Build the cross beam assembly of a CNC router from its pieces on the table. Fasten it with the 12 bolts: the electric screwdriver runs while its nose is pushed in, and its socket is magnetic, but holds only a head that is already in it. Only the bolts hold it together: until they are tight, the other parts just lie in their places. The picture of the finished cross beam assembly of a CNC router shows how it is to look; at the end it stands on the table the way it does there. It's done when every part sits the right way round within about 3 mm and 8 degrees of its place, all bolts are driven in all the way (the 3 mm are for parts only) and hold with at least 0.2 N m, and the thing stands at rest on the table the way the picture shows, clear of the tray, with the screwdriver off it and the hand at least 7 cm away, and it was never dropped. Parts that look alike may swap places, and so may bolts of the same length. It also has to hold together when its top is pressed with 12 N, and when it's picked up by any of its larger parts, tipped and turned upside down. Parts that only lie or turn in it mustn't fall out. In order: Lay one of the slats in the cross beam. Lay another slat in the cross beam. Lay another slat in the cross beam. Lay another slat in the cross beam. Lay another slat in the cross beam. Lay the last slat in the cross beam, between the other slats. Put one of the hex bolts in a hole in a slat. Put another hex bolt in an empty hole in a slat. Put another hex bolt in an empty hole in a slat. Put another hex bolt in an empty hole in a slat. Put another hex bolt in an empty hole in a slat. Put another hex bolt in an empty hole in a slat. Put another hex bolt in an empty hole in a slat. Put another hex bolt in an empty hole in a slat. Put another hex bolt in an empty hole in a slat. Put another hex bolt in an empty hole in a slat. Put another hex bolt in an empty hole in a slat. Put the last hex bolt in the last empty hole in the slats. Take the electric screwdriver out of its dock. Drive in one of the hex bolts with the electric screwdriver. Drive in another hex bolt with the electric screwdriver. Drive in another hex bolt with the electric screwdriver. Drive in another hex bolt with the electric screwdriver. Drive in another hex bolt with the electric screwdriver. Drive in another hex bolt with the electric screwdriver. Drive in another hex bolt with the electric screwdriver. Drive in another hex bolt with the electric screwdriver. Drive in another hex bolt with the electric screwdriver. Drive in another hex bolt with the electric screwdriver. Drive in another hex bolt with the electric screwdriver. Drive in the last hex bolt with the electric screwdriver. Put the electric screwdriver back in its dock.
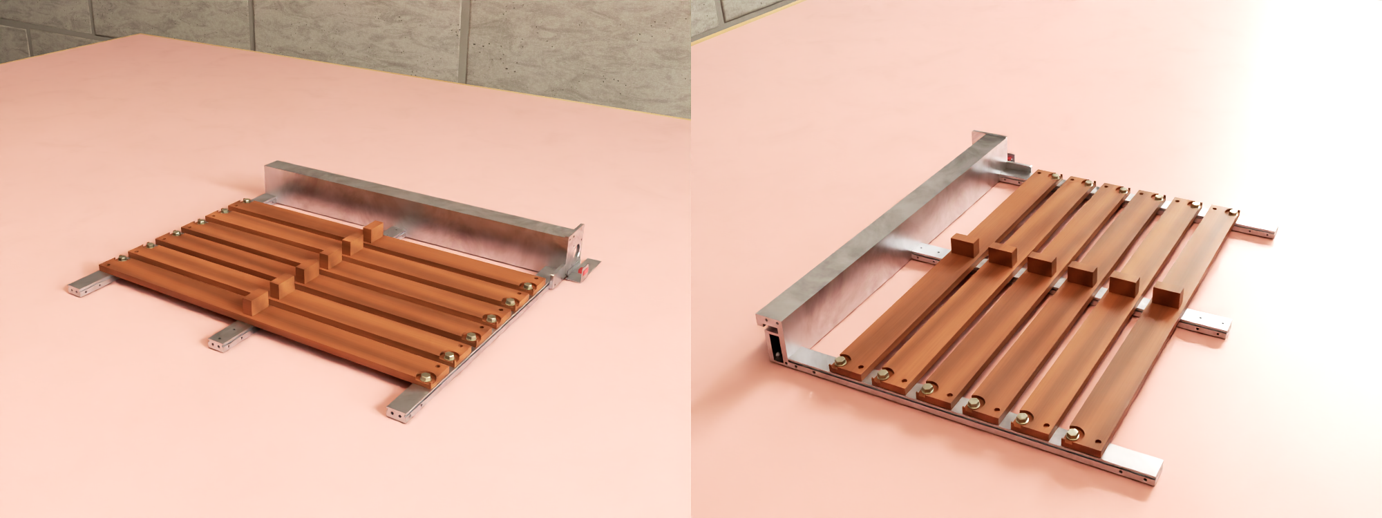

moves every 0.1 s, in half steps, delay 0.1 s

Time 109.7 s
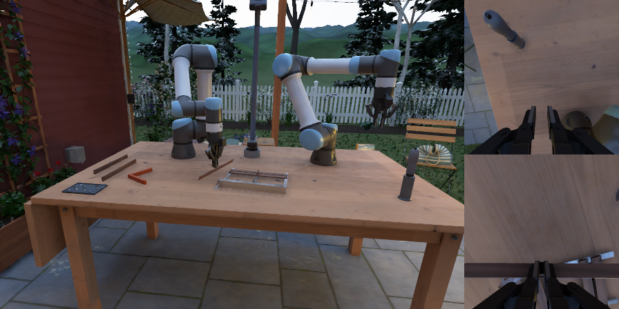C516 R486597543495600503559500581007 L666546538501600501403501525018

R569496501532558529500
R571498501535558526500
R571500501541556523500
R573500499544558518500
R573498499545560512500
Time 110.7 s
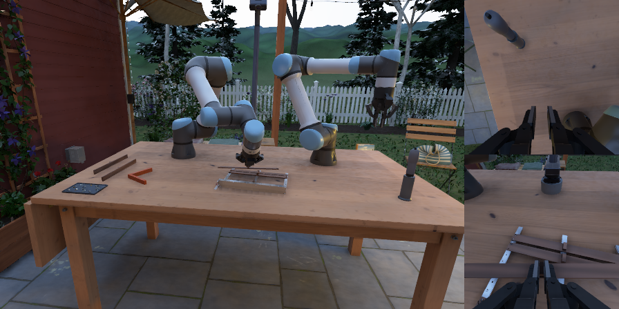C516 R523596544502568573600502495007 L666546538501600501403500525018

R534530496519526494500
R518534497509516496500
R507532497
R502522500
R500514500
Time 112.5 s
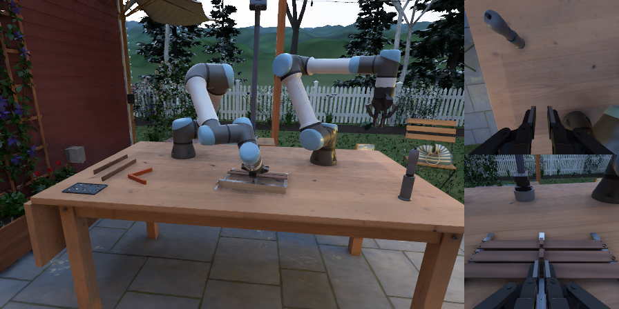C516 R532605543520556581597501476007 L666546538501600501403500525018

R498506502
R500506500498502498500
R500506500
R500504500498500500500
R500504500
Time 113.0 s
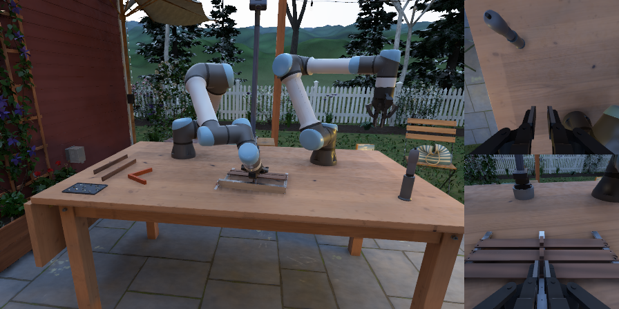C516 R532607543520557580597500475007 L666546538501600501403500525018

hold
R500502500500500500515
R500502500500500500511
hold
hold
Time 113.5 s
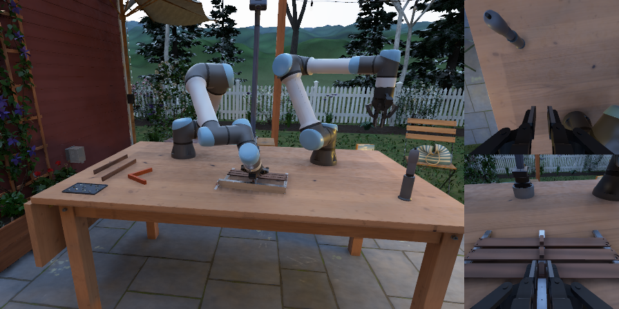C516 R532607543520557580597501475017 L666546538501600501403500525018

hold
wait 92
R500494500
R500488500
R492476500
R482464501498498500500
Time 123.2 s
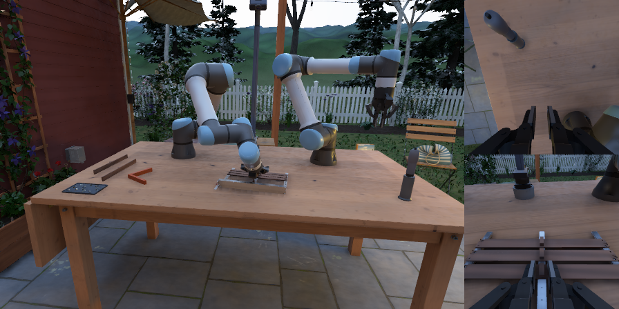C516 R531605543520557580597501475018 L666546538501600501403500525018

R464456505494494501500
R442458507490488502500
R420466509484482503505
R405480514478476504500
R397494517474474505500
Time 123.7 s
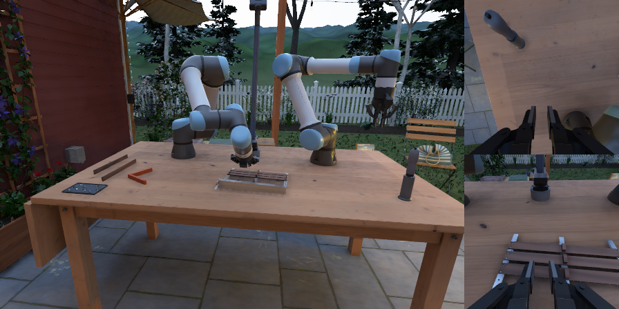C516 R514596546509567574599500488023 L666546538500600501403500525018

R391500516472472503497
R391504516472470501500
R388504513469468500500
R390502512469468500500
R391502514471470497500
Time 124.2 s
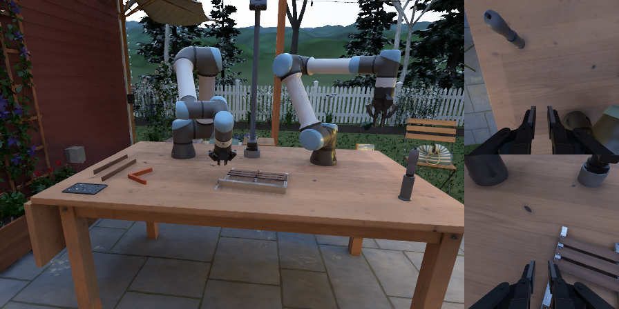C516 R484597550493584554599499514020 L666546538500600501403500525018

R393502514471470495503
R392502512471468495500
R392502512470468493500
R391502514472470491500
R393500514472470491504 L500500500
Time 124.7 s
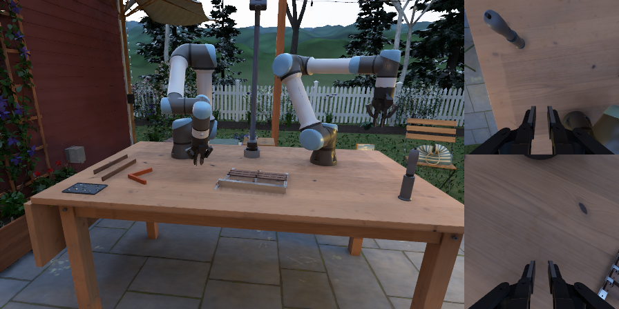C516 R458597553489595531592499538023 L666546538500600501403500525018

R396500511473470489500
R396500511475470488500
R395500514475470486500
R395498516475470484500
R395498514477470484500
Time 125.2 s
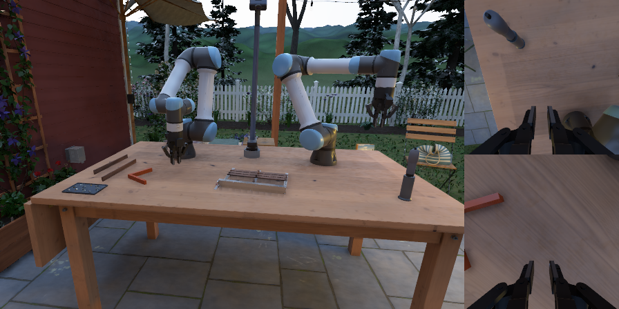C516 R427597557499600502577499564024 L666546538500600501403500525018

R393500514479470484503
R393500514480470481500
R395498516482472481500
R393498516484472479500
R395500518486470478500
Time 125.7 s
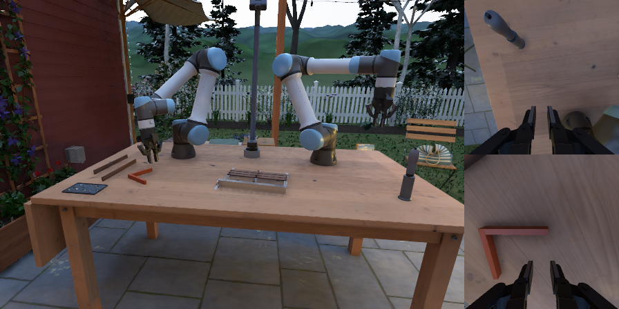C516 R399597561519597486557500582027 L666546538500600500403500525018

R393498518486470478500
R393496516487472476505
R395498516489472476500
R397504515491472475503
R403512514494474477500
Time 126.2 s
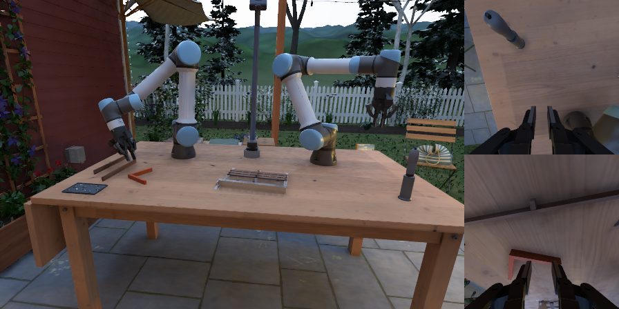C516 R370596565545588484533501595029 L666546538500600501403500525018

R417520513496478480500
R437524510497484486500
R458524506499490492500
R476520502499496496500
R490512500
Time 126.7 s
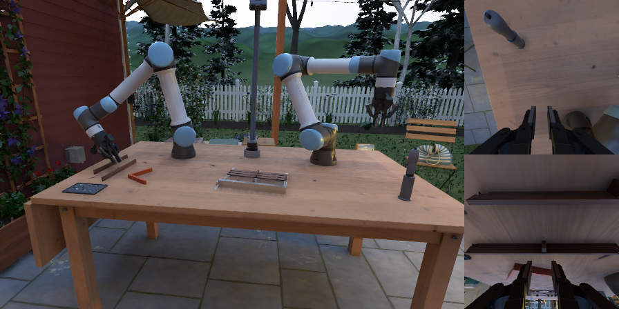C516 R355602568557582488520501598030 L666546538500600501403500525018

hold
R500502500
hold
R500500500
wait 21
R500500500500500500503
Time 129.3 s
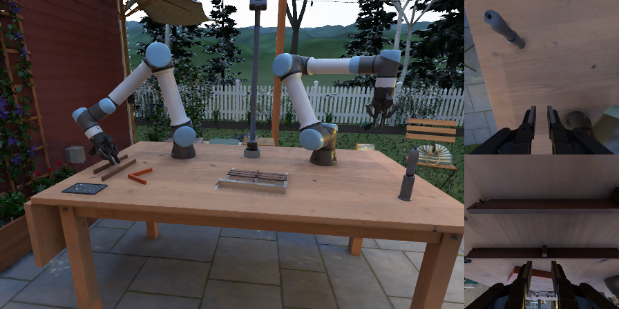C516 R354603568556582488520501598030 L666546538501600501403500525018

R498504500500500500503
R496508503500500500494
R497516505
R497522505500498500494
R499526504
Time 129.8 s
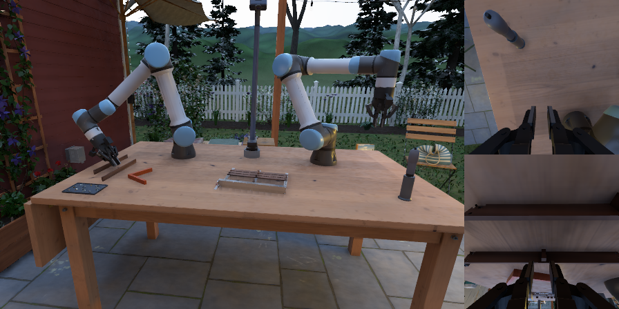C516 R353606568557582488520501598022 L666546538501600501403500525018

R500524502
R500520502
R500512500
R502506500
hold
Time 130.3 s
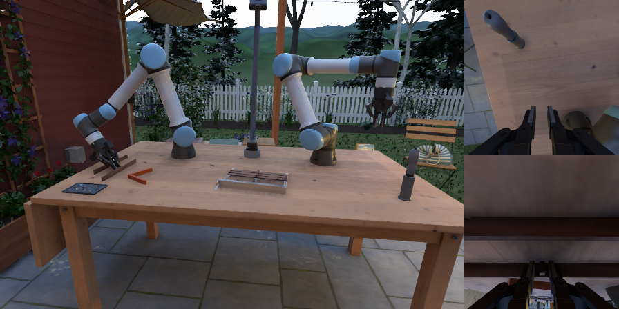C516 R354610569557582488519501598022 L666546538501600501403500525018

hold
R500500500500500500478
hold
hold
hold
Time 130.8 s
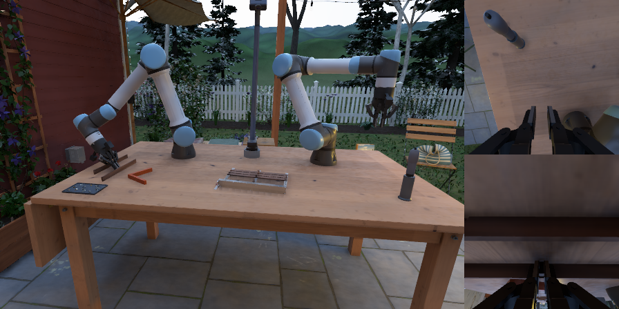C516 R354610569557582488519501598007 L666546538501600501403500525018

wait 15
R500496500
R500488500
R502476500
R506462499
R518454497501496504500
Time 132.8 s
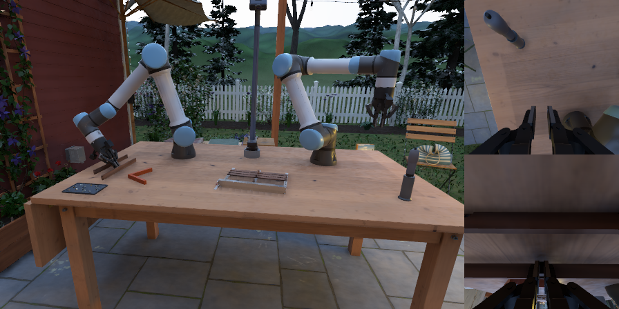C516 R354607569557582488519501598007 L666546538501600501403500525018

R535452493501492506500
R555460492502488512500
R573470488503484516500
R586482484502480522500
R596492480500476524500
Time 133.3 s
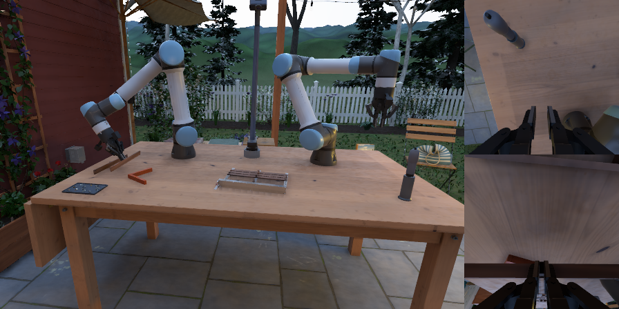C516 R368597566548587495509501600007 L666546538501600501403501525018

R600500479501474526500
R602502481499474527500
R601502483497474527500
R600500481495474527500
R598498480495474527500
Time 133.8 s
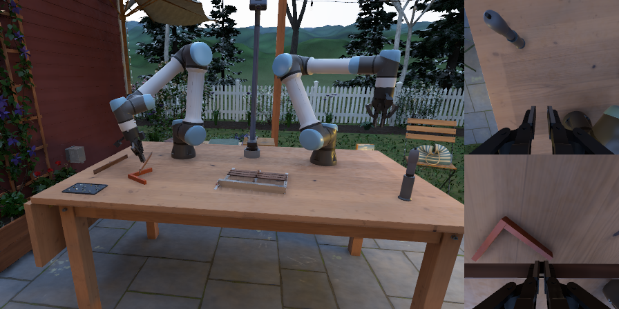C516 R395597561525597504484500599007 L666546538501600501403501525018

R598498480493474526500
R598500480490474524500
R602502481490474524500
R602502481488474525500
R600502481488474523500
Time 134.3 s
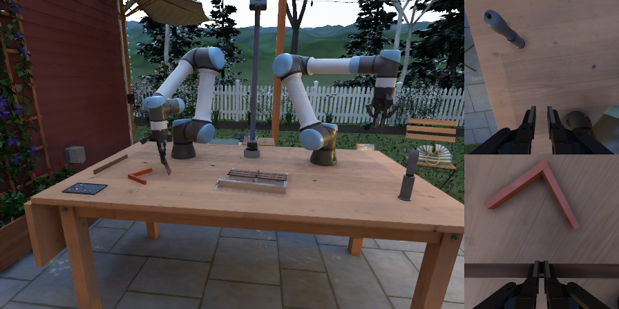C516 R423597556499600500460499592007 L666546538501600501403500525018

R600502479488474521500
R600502479486474521500
R600502477484474521500
R598502478483474519500
R598502478483474517500
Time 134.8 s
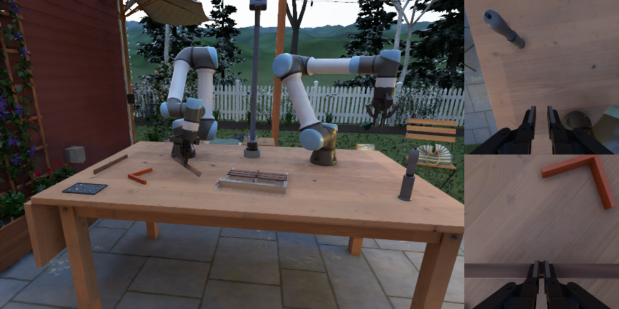C516 R450597551478596485439499580007 L666546538501600501403500525018

R600502477481472518500
R603502477479472518500
R603500477479474518500
R603500475479474516500
R603500473478474514500
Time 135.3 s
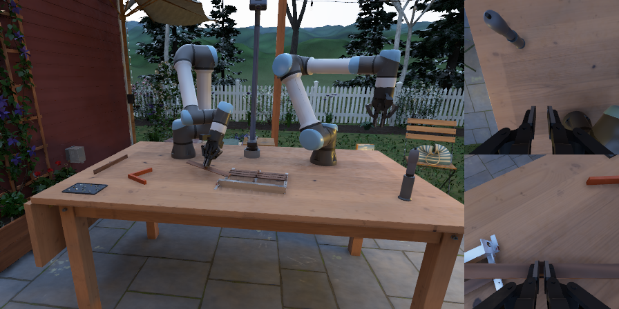C516 R474597546469588464423499564007 L666546538501600501403501525018

R602500471478472514500
R605500472476472513500
R607500474474472513500
R607498474474474511500
R603502475475474509500
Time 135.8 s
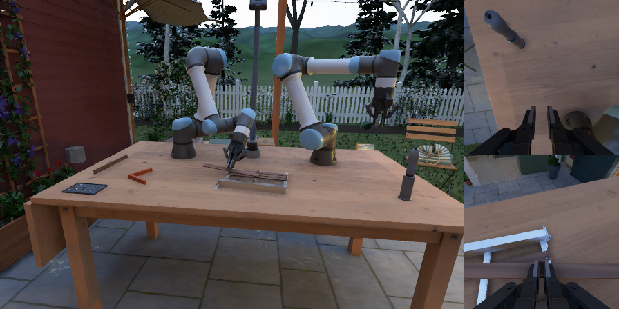C516 R506596538470571437409499541007 L666546538501600501403501525018

R593510474477476508500
R579522479479480506500
R560530485484484503500
R539536489488490502500
R519538492494494501500
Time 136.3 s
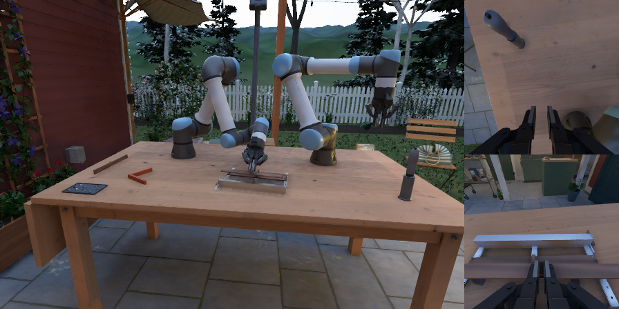C516 R527600534479558421403500525007 L666546538501600501403500525018

R507534495
R502522498
R500512498
R500506500
hold
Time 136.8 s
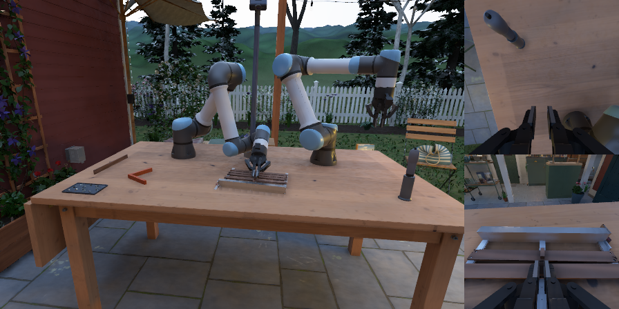C516 R529606533481556419403500523007 L666546538501600501403500525018

hold
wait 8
R498500498
R498502498498502502500
R496504499
R495506497496502501500
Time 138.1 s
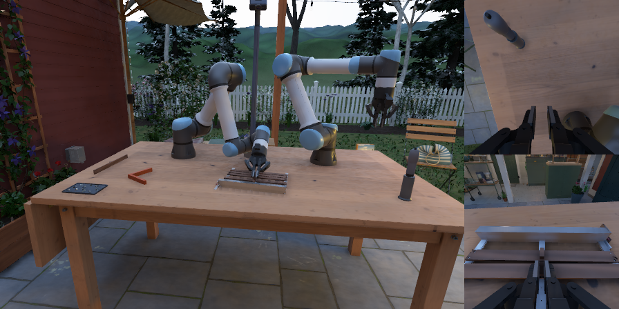C516 R529607533479555419403499524007 L666546538501600501403500525018

R497508496498502500500
R500508498
R498510500
R498510500
hold
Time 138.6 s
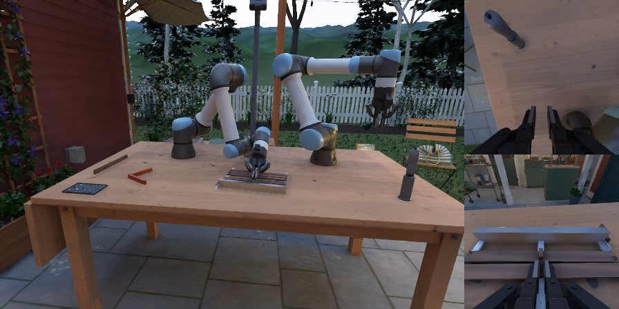C516 R528607532479554418403500525007 L666546538501600501403500525018

R498512500502500500514
R498512500502500500511
hold
hold
R500506498
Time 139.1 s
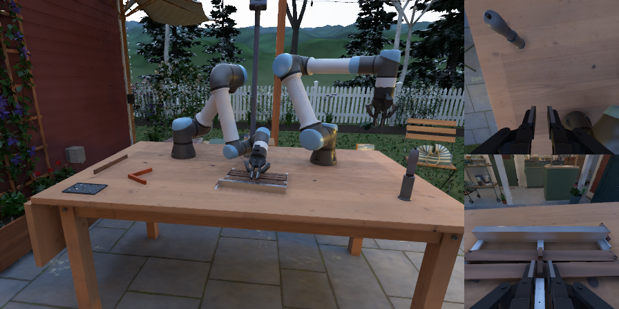C516 R528608532479554418403500525018 L666546538501600501403500525018

hold
hold
hold
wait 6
R500506498502500500491
R500506498502500500491
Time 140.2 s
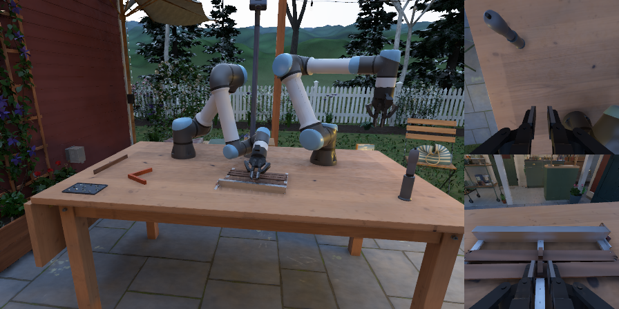C516 R528608532479554419403500525017 L666546538501600501403500525018

R500506500500500500488
hold
R498506498
hold
hold
R498502498
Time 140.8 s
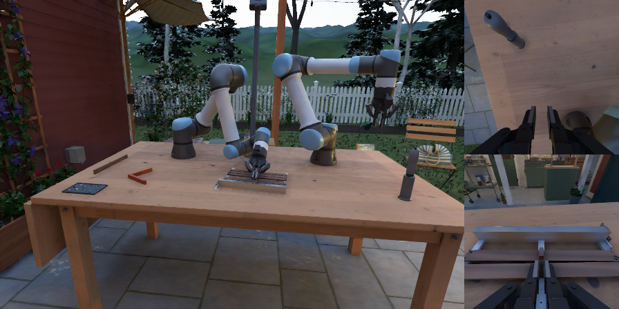C516 R529608532479554418403500525007 L666546538501600501403500525018

R498500498
R498496500
hold
R500496500
hold
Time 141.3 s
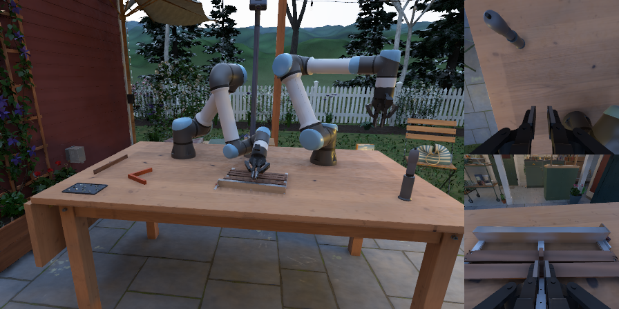C516 R528607532478554419403499525007 L666546538501600501403500525018

hold
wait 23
R502502500
R504504499498502500500
R506506499496502501500
R506506499496502501500
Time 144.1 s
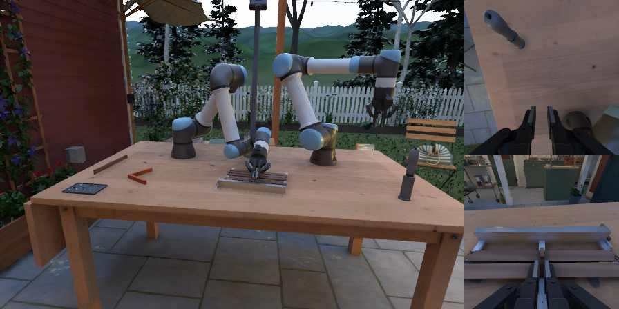C516 R529607532478553418403500526007 L666546538501600501403500525018

R504508499
R502510500
R500512500
hold
hold
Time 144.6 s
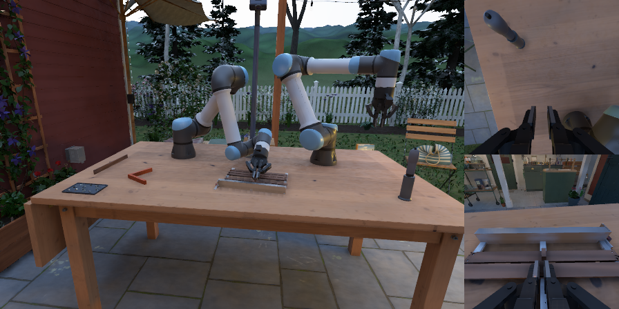C516 R530608532477551417404500527007 L666546538501600501403500525018

R500514500502500500515
R500514500502500500511
hold
hold
hold
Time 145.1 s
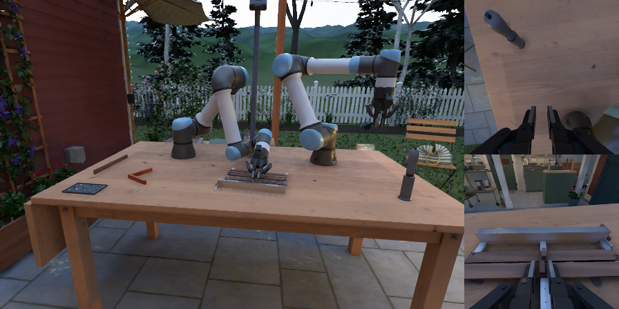C516 R530608532477550417404500527017 L666546538501600501403500525018

hold
hold
hold
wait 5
R500512498504498499483
hold
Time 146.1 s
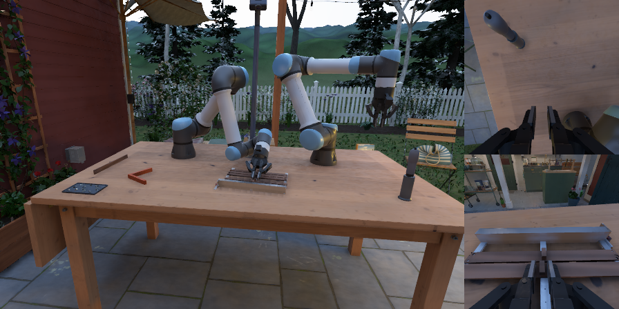C516 R530608532477551417404500527017 L666546538501600501403500525018

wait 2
R498512500502500502500
R498510500
R498506500
R498504498
R498500500
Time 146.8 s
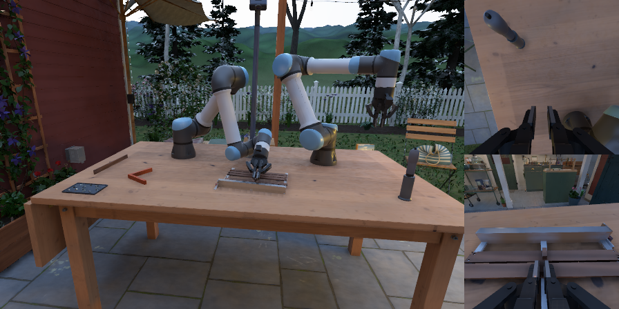C516 R530608532478551417404500526007 L666546538501600501403500525018

hold
hold
hold
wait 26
R496500501498502502500
R492502501496502503500
